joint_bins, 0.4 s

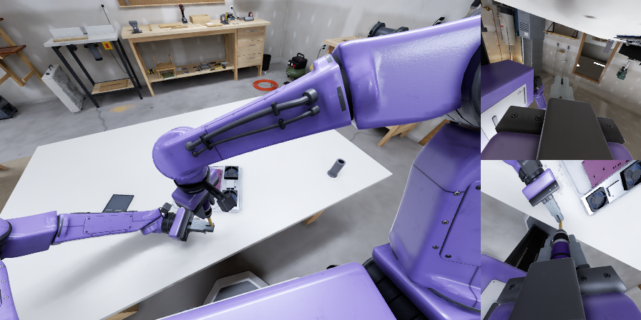R joints 157 3 56 114 -6 -68 36, 326 33 260, 0 0 -100, 77 -64 0, 32. L joints 95 43 37 108 46 -69 48, 328 41 100, -32 -95 0, 95 -32 0, 3. Torso joints 706. Base. Camera 126 -17 659, 64 -15 -75, -22 -97 0

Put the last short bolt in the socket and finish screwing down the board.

128 128 128 128 128 128 128 0 134 132 126 131 127 127 132 15 128 128 128 128
